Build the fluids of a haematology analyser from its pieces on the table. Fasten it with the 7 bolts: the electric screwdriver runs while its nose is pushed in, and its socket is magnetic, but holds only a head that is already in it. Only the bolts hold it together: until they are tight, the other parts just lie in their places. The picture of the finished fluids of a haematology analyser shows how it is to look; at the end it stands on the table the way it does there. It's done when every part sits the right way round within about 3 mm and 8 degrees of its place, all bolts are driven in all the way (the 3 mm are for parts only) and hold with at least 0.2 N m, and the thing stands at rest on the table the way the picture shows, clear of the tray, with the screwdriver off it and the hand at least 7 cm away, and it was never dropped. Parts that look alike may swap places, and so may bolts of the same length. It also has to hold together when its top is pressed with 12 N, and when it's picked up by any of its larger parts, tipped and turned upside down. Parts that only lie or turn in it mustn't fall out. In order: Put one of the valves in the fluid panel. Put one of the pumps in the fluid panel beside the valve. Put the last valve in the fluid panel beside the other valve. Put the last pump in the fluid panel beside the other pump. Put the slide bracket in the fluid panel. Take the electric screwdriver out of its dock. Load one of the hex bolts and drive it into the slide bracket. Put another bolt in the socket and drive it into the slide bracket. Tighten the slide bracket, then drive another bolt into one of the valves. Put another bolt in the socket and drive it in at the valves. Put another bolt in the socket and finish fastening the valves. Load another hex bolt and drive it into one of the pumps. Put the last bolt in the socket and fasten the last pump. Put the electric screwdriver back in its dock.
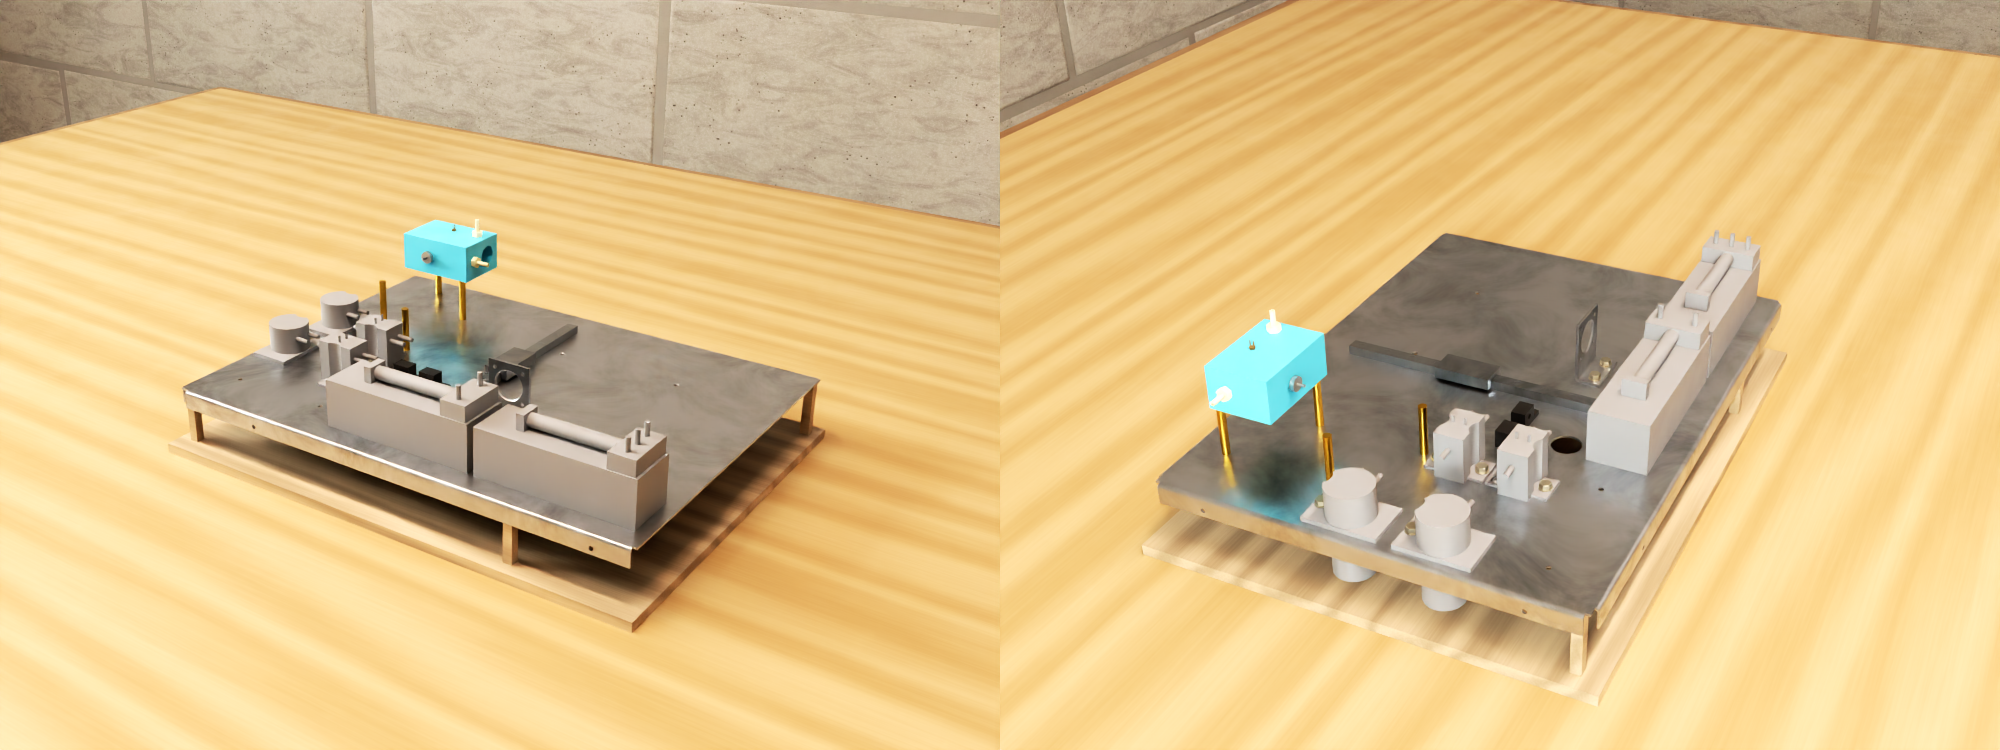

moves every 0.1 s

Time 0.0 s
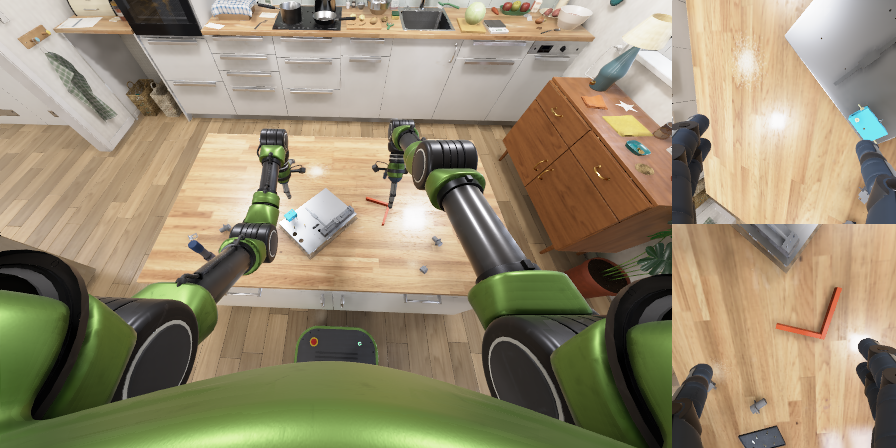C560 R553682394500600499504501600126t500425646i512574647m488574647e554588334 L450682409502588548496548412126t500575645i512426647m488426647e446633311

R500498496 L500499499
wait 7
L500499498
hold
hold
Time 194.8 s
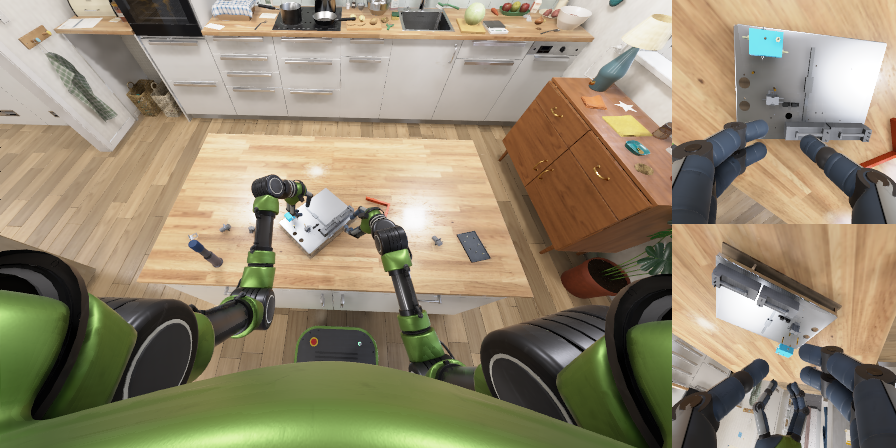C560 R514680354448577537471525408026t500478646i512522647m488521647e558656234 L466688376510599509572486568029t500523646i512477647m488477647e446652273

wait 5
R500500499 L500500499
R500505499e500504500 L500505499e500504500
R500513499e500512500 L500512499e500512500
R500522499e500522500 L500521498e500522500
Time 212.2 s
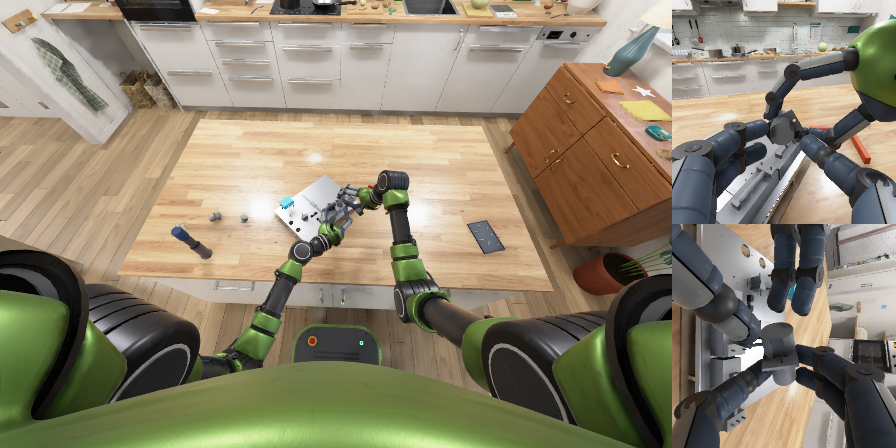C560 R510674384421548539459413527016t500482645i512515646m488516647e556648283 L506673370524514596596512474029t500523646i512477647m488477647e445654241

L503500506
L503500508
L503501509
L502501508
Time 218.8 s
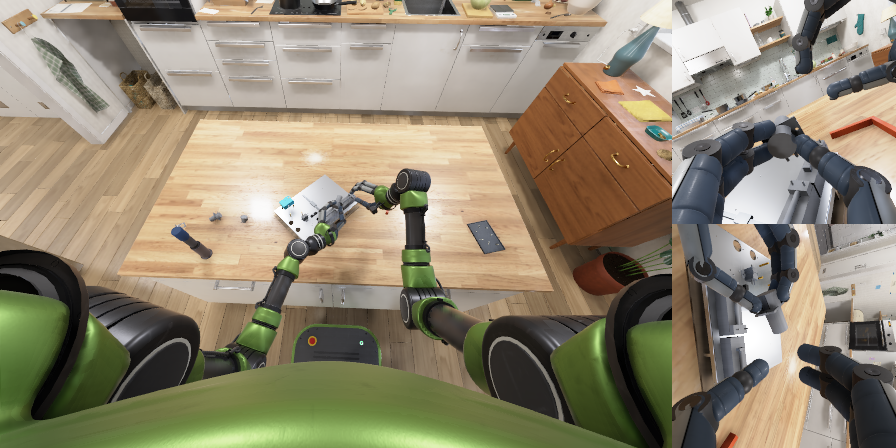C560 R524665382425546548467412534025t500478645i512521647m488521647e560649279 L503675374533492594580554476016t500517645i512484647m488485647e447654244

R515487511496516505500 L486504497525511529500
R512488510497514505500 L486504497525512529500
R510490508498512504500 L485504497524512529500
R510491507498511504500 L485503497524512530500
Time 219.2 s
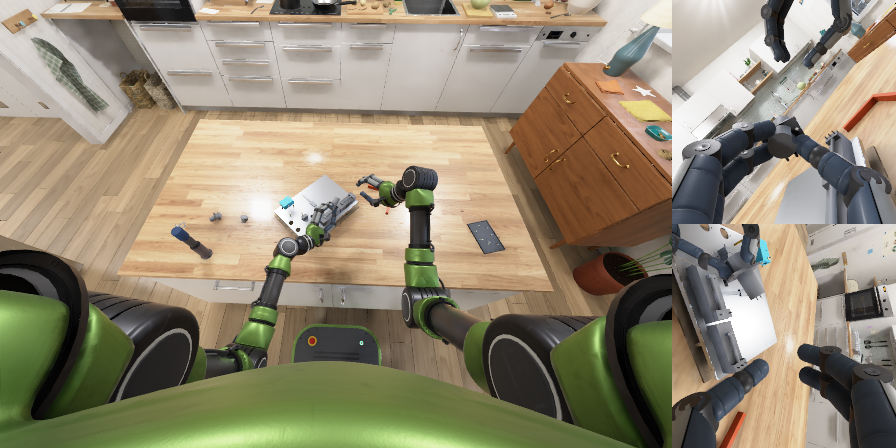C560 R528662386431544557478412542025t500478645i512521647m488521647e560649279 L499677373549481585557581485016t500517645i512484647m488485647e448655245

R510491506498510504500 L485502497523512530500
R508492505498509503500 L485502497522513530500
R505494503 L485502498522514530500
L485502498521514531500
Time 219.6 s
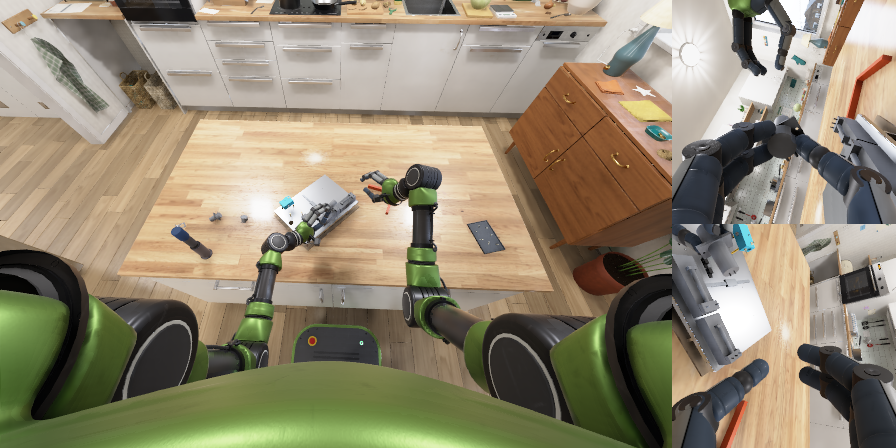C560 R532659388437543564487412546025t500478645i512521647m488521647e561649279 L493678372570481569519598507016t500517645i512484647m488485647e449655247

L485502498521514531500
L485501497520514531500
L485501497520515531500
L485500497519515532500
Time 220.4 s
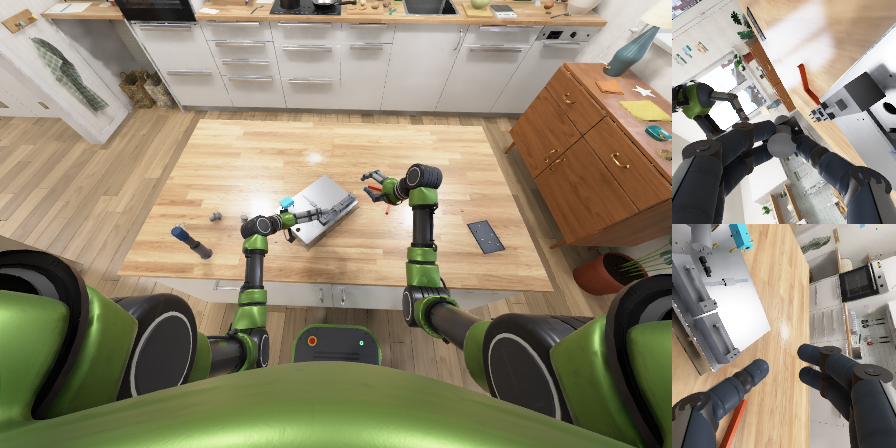C560 R532658388437543565488412546025t500478645i512521647m488521647e561649279 L484680370591522536461575554015t500517645i512484647m488485647e449655254

L487500497514516533500
L487500496513516534500
L487500497512516534500
L487500497511516535500
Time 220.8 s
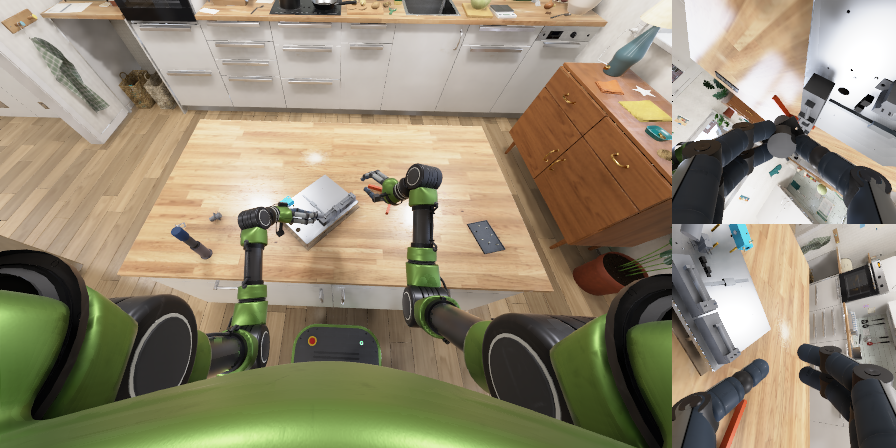C560 R532658388437543565488412546025t500478645i512521647m488521647e561649279 L479681368581552525449546573015t500517645i512484647m488485647e449655256

L488501497510516535500
L489501497508516535500
L489502497507515536500
L489502497506515536500
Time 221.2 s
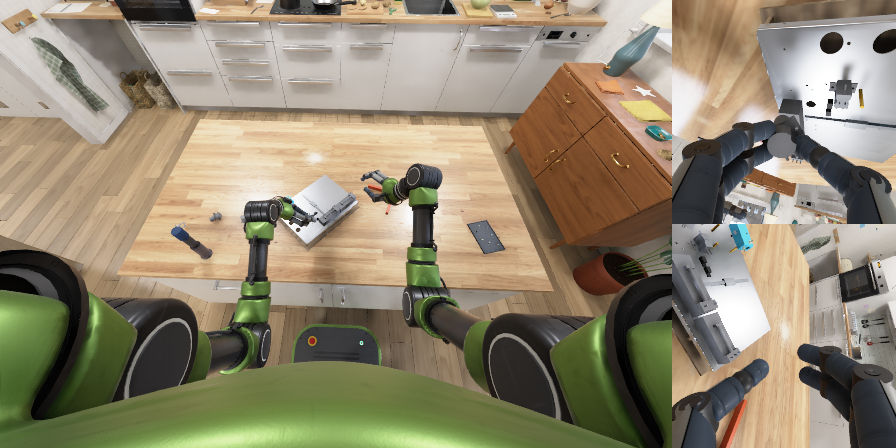C560 R532658388437543565488412546025t500478645i512521647m488521647e561649279 L474683368557580518451515586015t500517645i512484647m488485647e449654258

L489504496505515537500
L489504496503514536500
L490505496502514536500
L491506497501513534500
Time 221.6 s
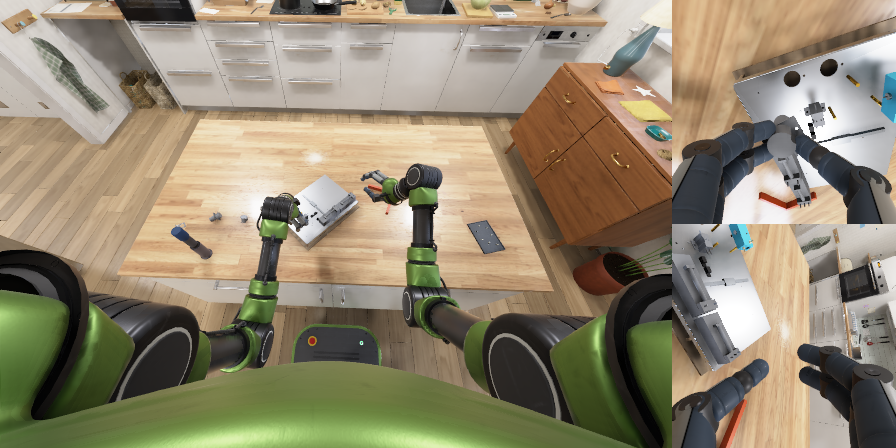C560 R532658388437543565488412546025t500478645i512521647m488521647e561649279 L469685366521597515465493593015t500517645i512484647m488485647e450654259

L493508497500511531500
L494508498500509527500
L496509498499507522500
L497508498499505517500
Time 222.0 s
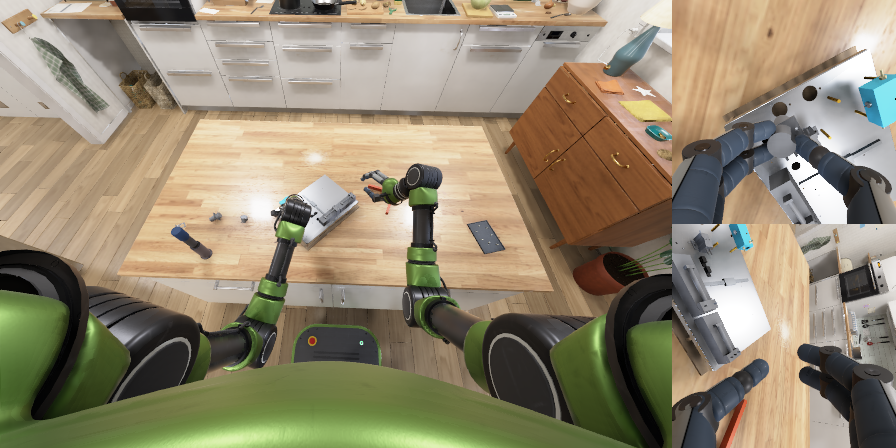C560 R532658388437543565488412546025t500478645i512521647m488521647e561649279 L466687366492599514479484597015t500517645i512484647m488485647e452654260

L498509498499503512500t500493498
L499510499500502508500
L500513499
L500512499
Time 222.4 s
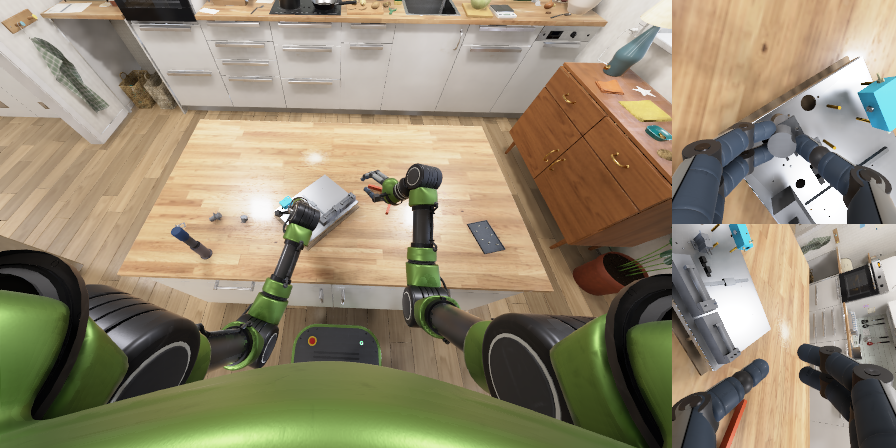C560 R532658388437543565488412546025t500478645i512521647m488521647e561649279 L465691366478597514486483597015t500517645i512484647m488485647e452654260

L500509499
L500504499500500500500t500492497
hold
hold
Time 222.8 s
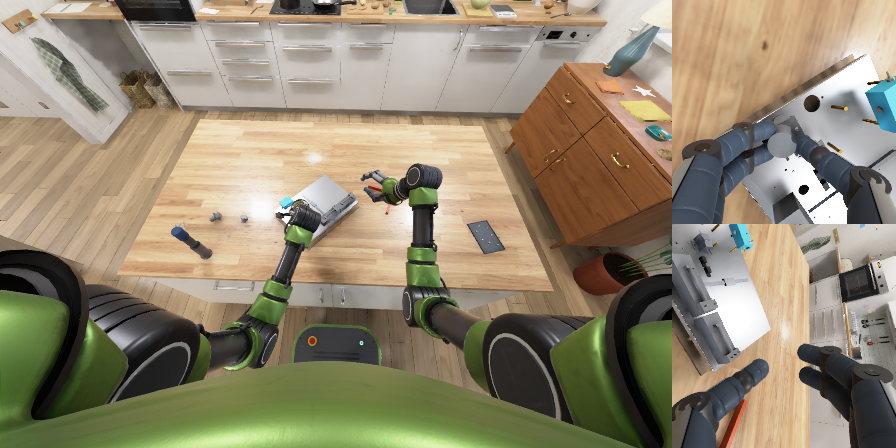C560 R532658388437543565488412546025t500478645i512521647m488521647e561649279 L465694366478596514486483597015t500517645i512484647m488485647e452654260

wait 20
L499501499
L499502499499500500500
L500503499
L500502499
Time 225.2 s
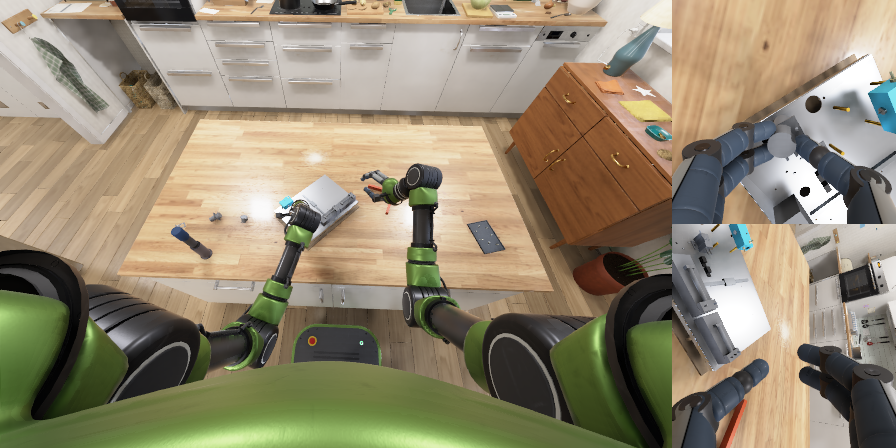C560 R532658388437543565488412546025t500478645i512521647m488521647e561649279 L465695366478597513486484598015t500517645i512484647m488485647e452654260

L501502499
L501501499500500499500
L501500498499500498500
L500499499498499496500
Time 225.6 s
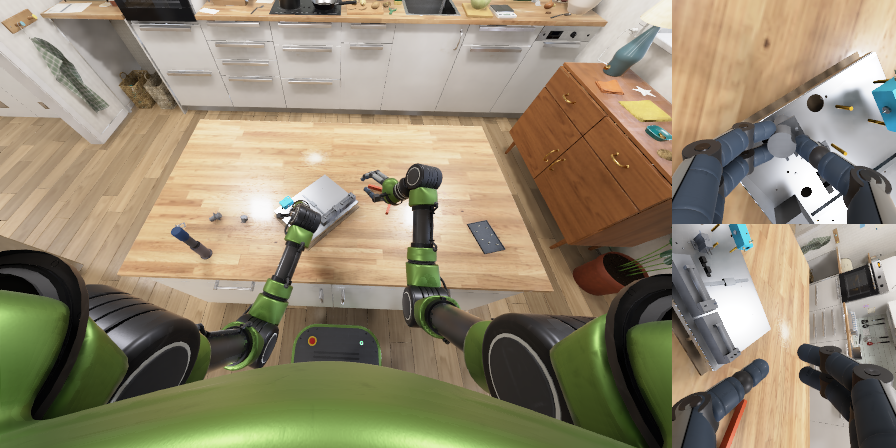C560 R532658388437543565488412546025t500478645i512521647m488521647e561649279 L466695366478597512486484598015t500517645i512484647m488485647e452654260

L498499500496499494500
L497499501495500492500
L496499502495500491500
L496499502495500491500
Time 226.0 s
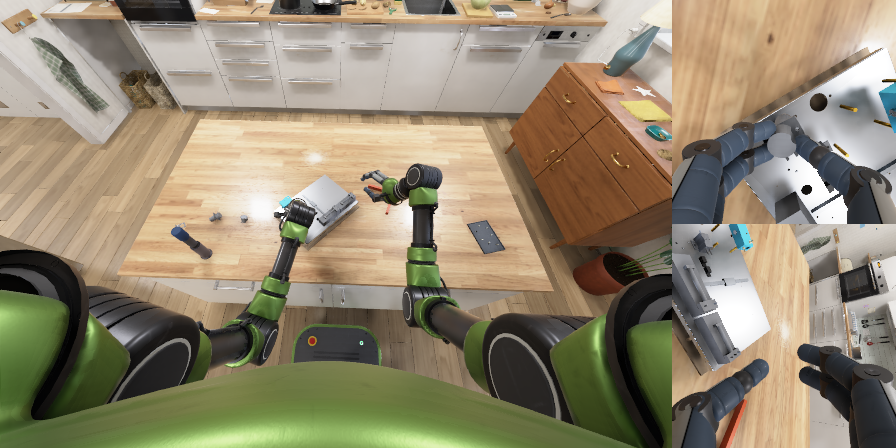C560 R532659388437543565488412546025t500478645i512521647m488521647e561649279 L465695366487599507484491598015t500517645i512484647m488485647e452654262

L496499501495500492500
L496499501496500493500
L497500501496500493500
L497501501496500494500
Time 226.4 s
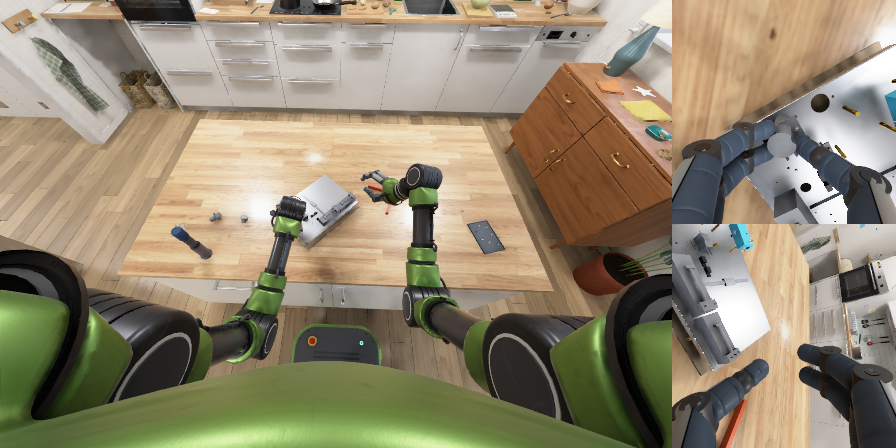C560 R532658388437543565488412546025t500478645i512521647m488521647e561649279 L464695366496600502483497599015t500517645i512484647m488485647e452654264

L497502501497500495500i500508497
L497502501497500496500
L497503500t500493498
L498504500
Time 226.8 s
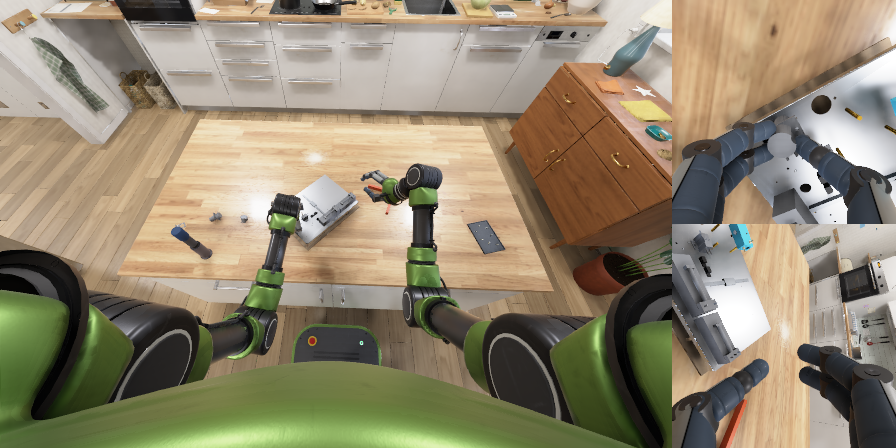C560 R532658388437543565488412546025t500478645i512521647m488521647e561649279 L463696367501600498484502599015t500517645i512484646m488485647e452653266

L499505500
L500505500501500500500
L501505499501500501500
L501506499m500506498
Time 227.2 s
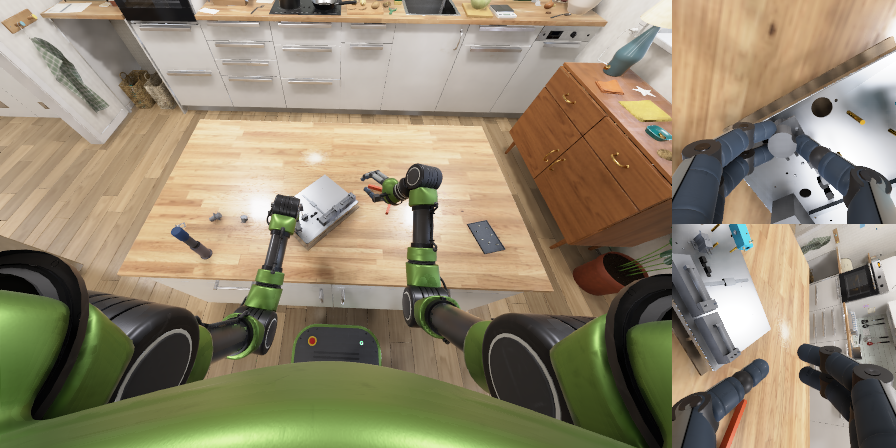C560 R532658388437543565488412546025t500478645i512521647m488521647e561649279 L463698367501600499484501599015t500517645i512485646m488485646e452653266

L500506499
L500507499
L500507499
L500506499
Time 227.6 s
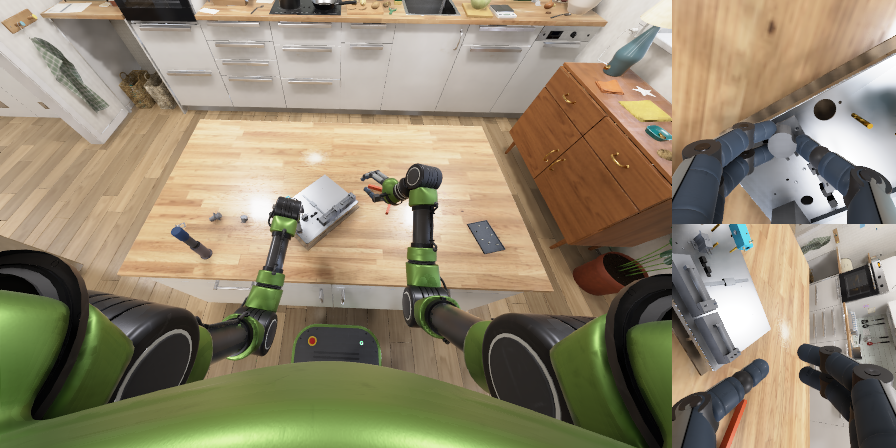C560 R532658388437543565488412546025t500478645i512521647m488521647e561649279 L463701367500600499484501599015t500517645i512485646m488485646e452654266

L500506499
hold
L499503499
hold
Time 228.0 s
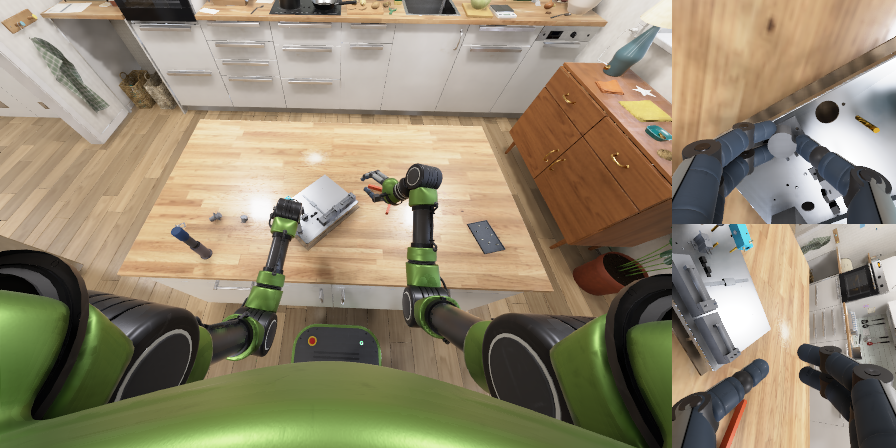C560 R532658388437543565488412546025t500478645i512521647m488521647e561649279 L463703367500600499484501599015t500517645i512485646m488485646e452654265

hold
L500500499
hold
hold
hold
hold
hold
hold
Li500507498
hold
hold
Lt500492497
hold
Li500507497
hold
hold
hold
hold
hold
hold
hold
hold
hold
hold
hold
hold
hold
hold
hold
hold
hold
hold
Li500507498
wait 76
Lt500494498i500506498m500505498
Lt500498499i500502499m500502499
Lt500501500i500499500m500499500
Lt500502500i500498500m500498500
Lt500503500i500497500m500497500
hold
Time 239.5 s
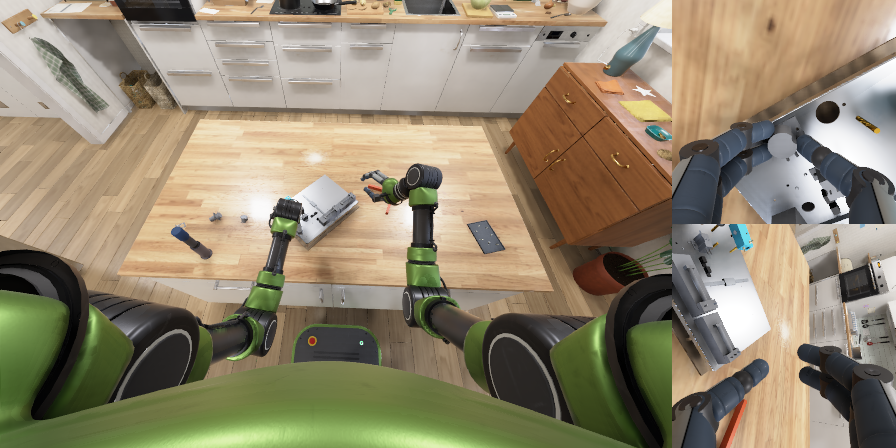C560 R532658388437543565488412546025t500478645i512521647m488521647e561649279 L463703367500600499484501599020t500520645i512482646m488483646e452654265

R499500498500500501500t500497500i500503500m500503500
R496502496500498503500 L500494499
R491506493501496507500i500503500 L500488500
R486509489501493510500 L500481500501499499500i500499500m500498500
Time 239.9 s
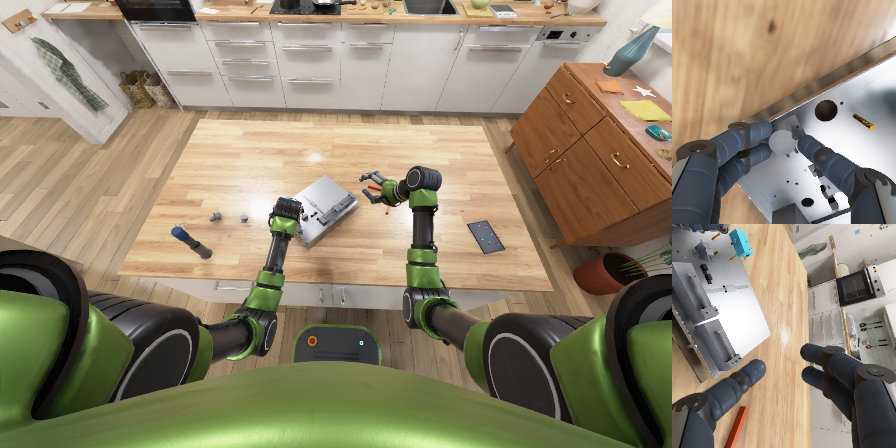C560 R530660387433540563491412546031t500475645i512523647m488523647e561649278 L463701367500600499484501599022t500521645i512481646m488482646e452654265

R483511487502491512500 L499478500501496497500t500503500i500496500m500495500
R478513484502488514500 L495479500501489491500t500505500i500494500m500493500
R474517481502486517500 L492482501501482485500
R469520478502484520500 L488486502501475479500m500497500
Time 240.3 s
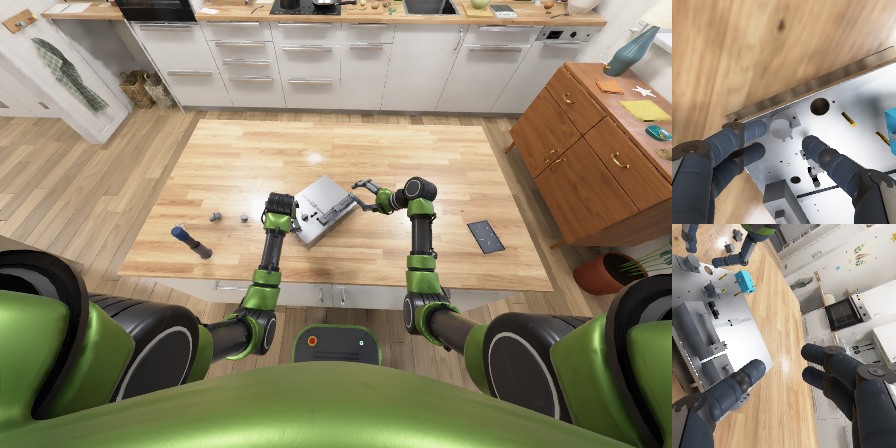C560 R521665381419525553500410543031t500475645i512524647m488523647e561650275 L462694368512599501470502595032t500525645i512476646m488476646e451654266

R466521477502484522500 L485488503501471476500
R466521476502483522500 L484491503501469475500
R466521476503483522500 L484492503501469475500
R469520477503484521500 L484494503502469475500
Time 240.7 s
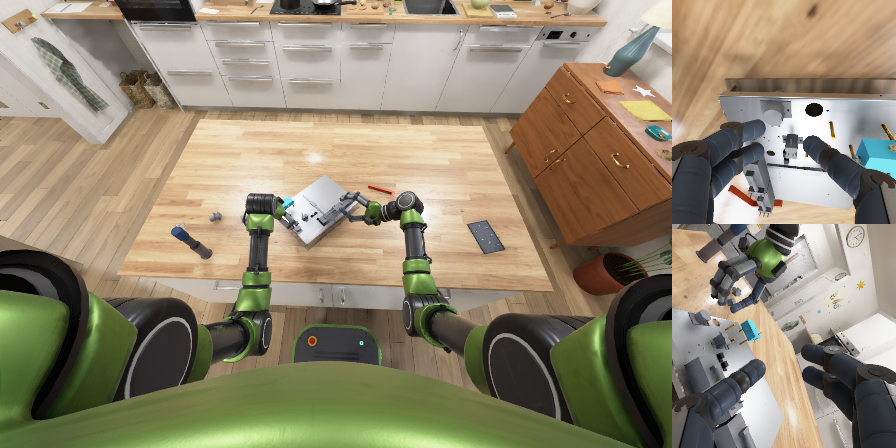C560 R511671374407504538513410543031t500475645i512524647m488523647e561651274 L458691369536593510443513581033t500526645i512475646m488475646e449654264

R471519479502486519500 L483495502502468475500
R475516482502488516500 L483496502501468475500
R478514484502489514500 L484496502501468476500
R482512486501490512500 L485497503501468476500
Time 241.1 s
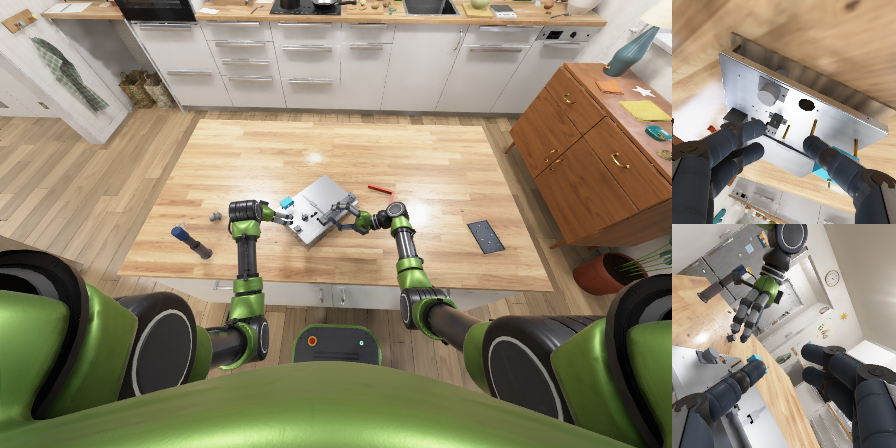C560 R501677367404481521526414544031t500475645i512524647m488523647e560649279 L452689371556577532422535552033t500526645i512475646m488475646e448654260

R485510489501492510500 L485498503501467476500
R487508490501493508500 L484498503501467476500
R488507491501494507500 L484498502501467476500
R491504493 L485498502501467476500
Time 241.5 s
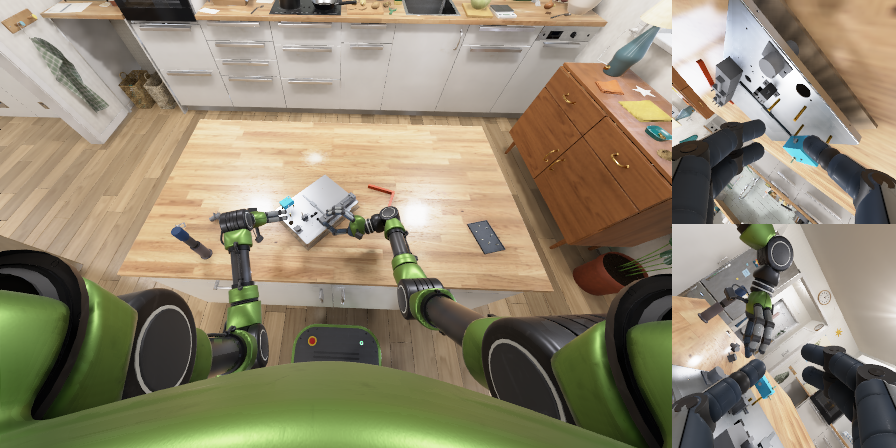C560 R496680363405471513531416545031t500475645i512524647m488523647e558647284 L447688373558559556421558521033t500526645i512475646m488475646e448655255

R496502496500498502500 L486498502500467476500
R499500498500499501500 L486499502500467477500
L486499502500467477500
L486500503500467477500
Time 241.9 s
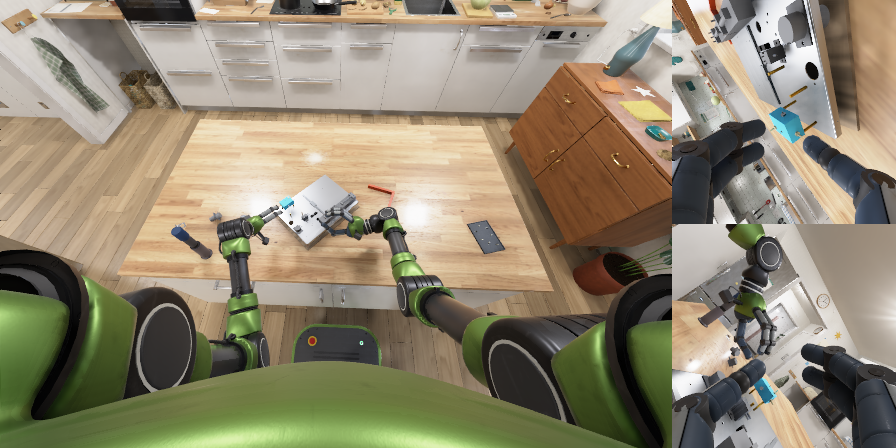C560 R495680363405470512532417546031t500475645i512524647m488523647e558646286 L442688374546544577438578492033t500526645i512475646m488475646e450655250

L486499503500467477500
L487500503500467478500
L487500503500466478500
L487499504500466478500
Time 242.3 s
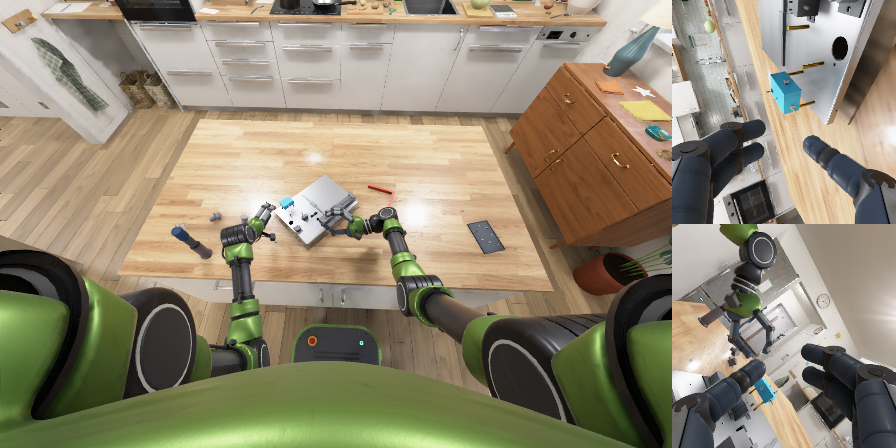C560 R495680363405470512532417546031t500475645i512524647m488523647e558646286 L436687376522535591468591473033t500526645i512475646m488475646e450655247

L488499504500467478500
L491499503500476484500
hold
hold
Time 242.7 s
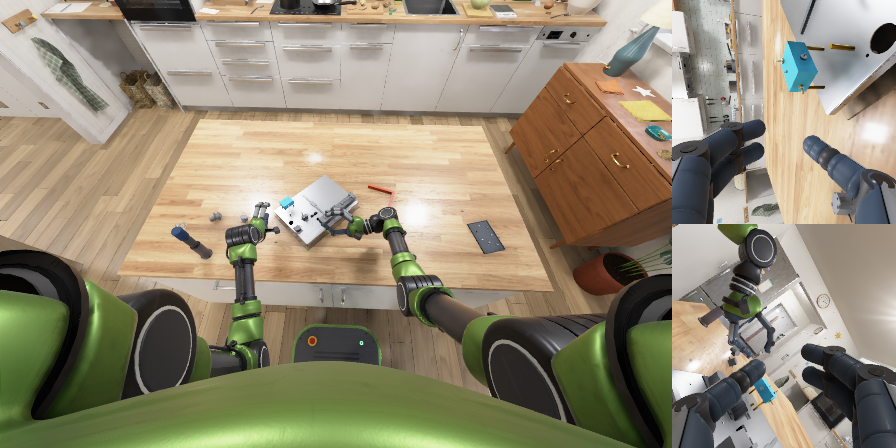C560 R495680363405470512532417546031t500475645i512524647m488523647e558646286 L433687378504533594492594468033t500526645i512475646m488475646e450655246

hold
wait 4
L499500500500495496500
L494500501500484489500
L490500503499474483500
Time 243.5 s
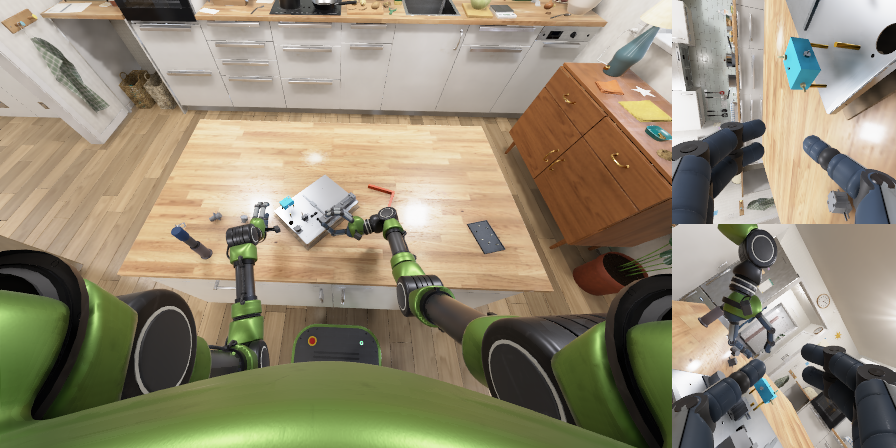C560 R495680363405470512532417546031t500475645i512524647m488523647e558646286 L432687378499533595499595467033t500526645i512475646m488475646e450655246

L488500504499468480500
L488500505499467478500
L487500505499466478500
L486500506499466478500
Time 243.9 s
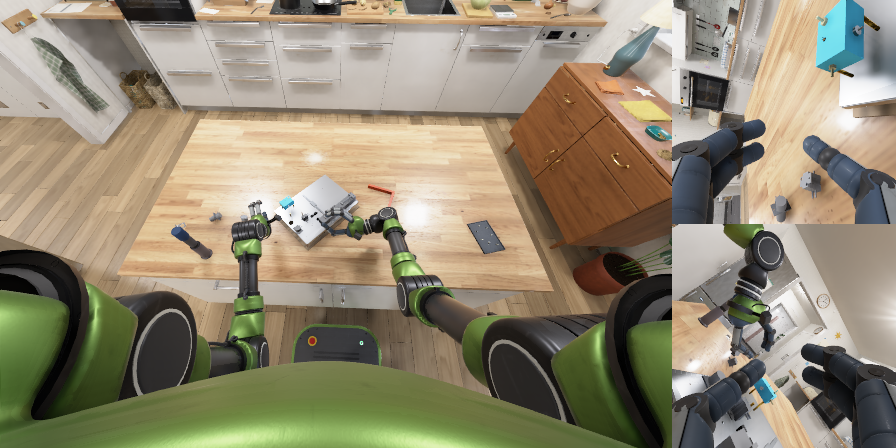C560 R495680363405470512532417546031t500475645i512524647m488523647e558646286 L427688380472537589534590473033t500526645i512475646m488475646e449655250

L486500506498466478500
L486500506498466478500
L487500506498466478500
L487500506498466479500
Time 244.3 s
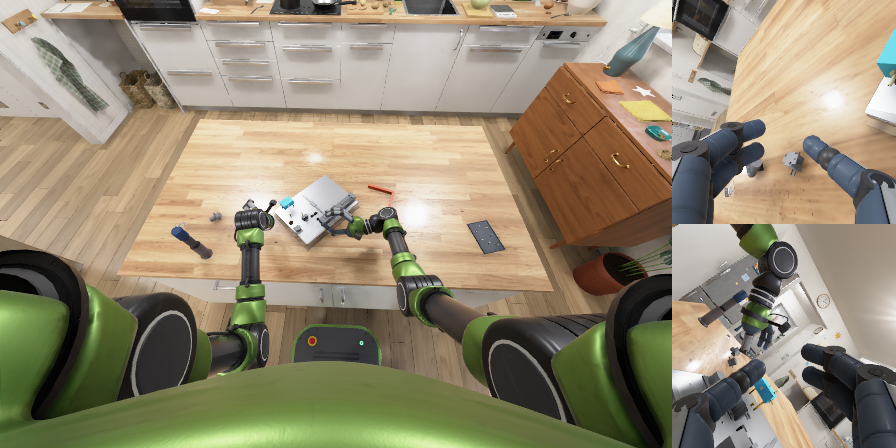C560 R495680363405470512532417546031t500475645i512524647m488523647e558646286 L422688382450550571564576491034t500526645i512475646m488475646e448654257

L486500506498465479500
L485501506497465478500
L485501506497465478500
L485501506497466478500
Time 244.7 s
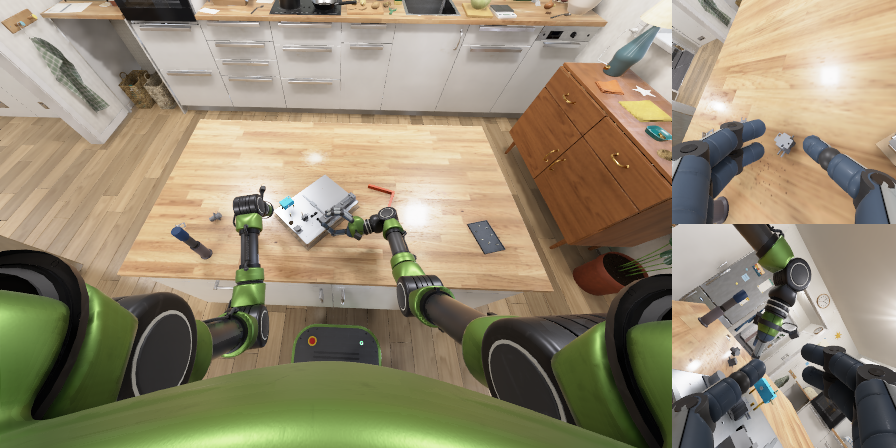C560 R495680363405470512532417546031t500475645i512524647m488523647e558646286 L416689383440566546579558520034t500526645i512475646m488475646e447653269

L485501506497466479500
L484502506497466479500
L484502506497465479500
L484503505497465479500
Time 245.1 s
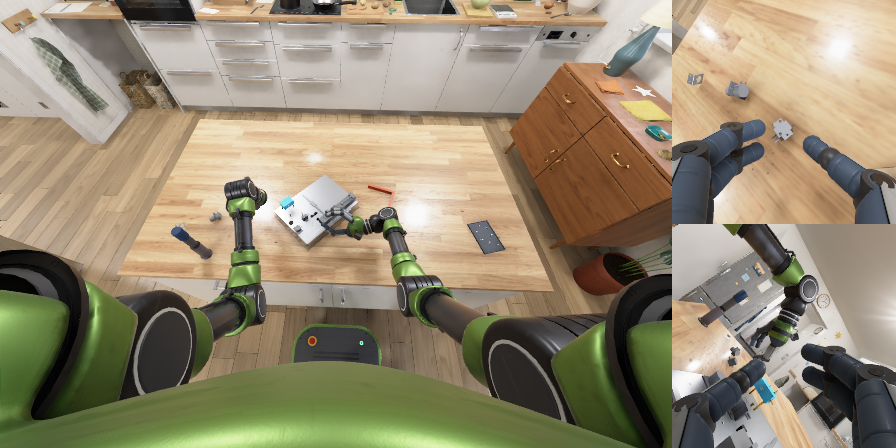C560 R495680363405470512532417546031t500475645i512524647m488523647e558646286 L411691385446582520577539551034t500526645i512475646m488475646e444650280

L484503505497466479500
L484505504496466479500
L484506504496466478500
L484507504496467479500
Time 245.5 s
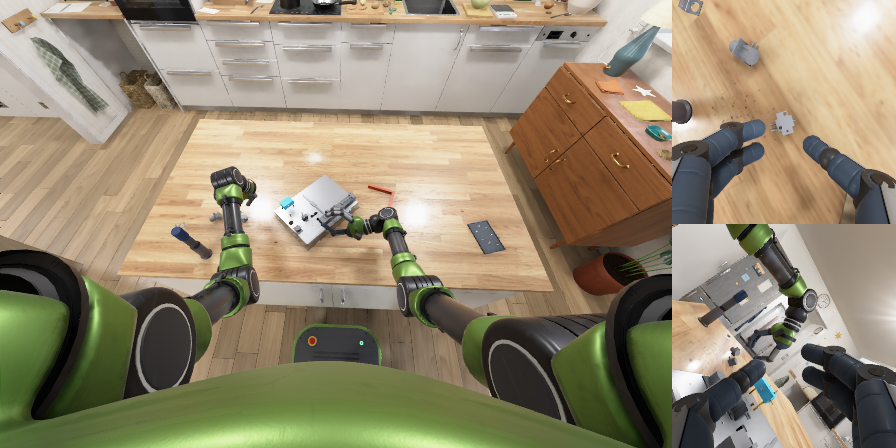C560 R495680363405470512532417546031t500475645i512524647m488523647e558646286 L405693386465594497558524578034t500526645i512475646m488475646e438645291

L486508503497469481500
L488509502497472483500
L491511500497476486500
L494513499498482489500
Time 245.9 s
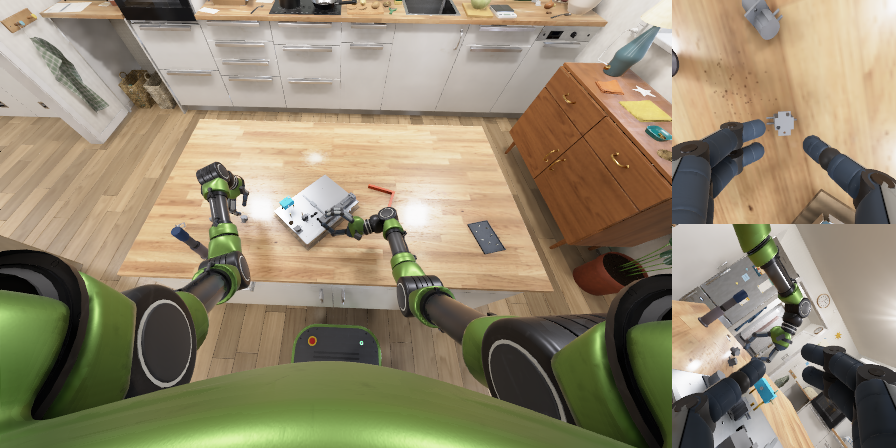C560 R495680363405470512532417546031t500475645i512524647m488523647e558646285 L402697387489598484532518593034t500526645i512475646m488475646e432640298

L497517497
L499519495
L500521495
L500518495
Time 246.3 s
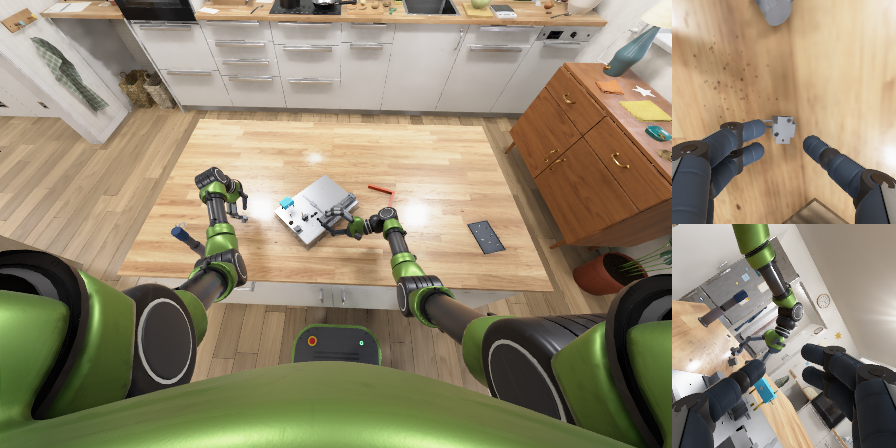C560 R495680363405470512532417546031t500475645i512524647m488523647e558646285 L401703386496598483525518595034t500526645i512475646m488475646e431640298

hold
L500504498
hold
hold
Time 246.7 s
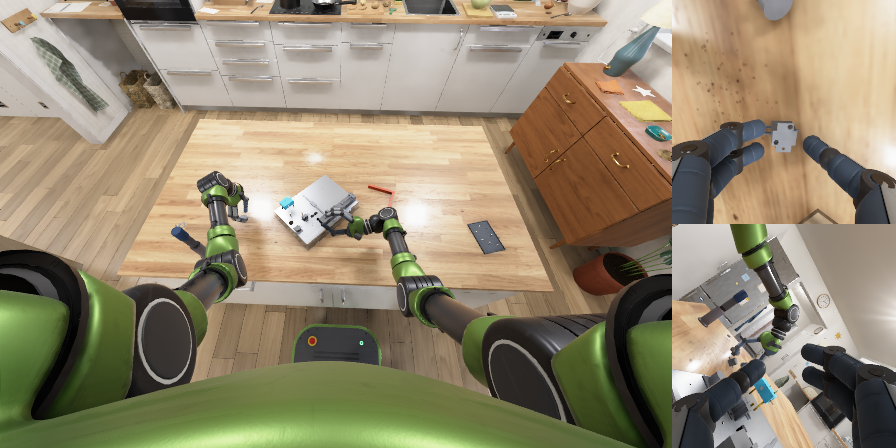C560 R495680363405470512532417546031t500475645i512524647m488523647e558646285 L401707385496598483525518595034t500526645i512475646m488475646e431640298

L501499499
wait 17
L501500499
L501504498
L501507497501501500500
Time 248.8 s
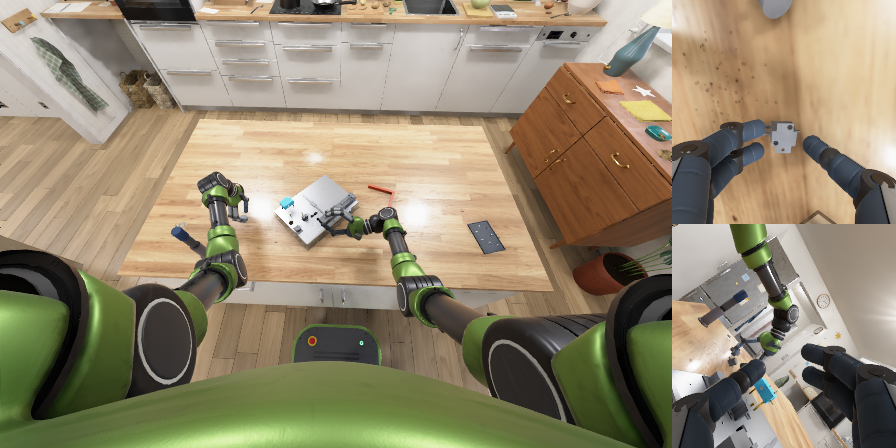C560 R495680363405470512532417546031t500475645i512524647m488523647e558646285 L401707385496598483525518595034t500526645i512475646m488475646e431640298

L501509497
L501507498
L501505498
hold
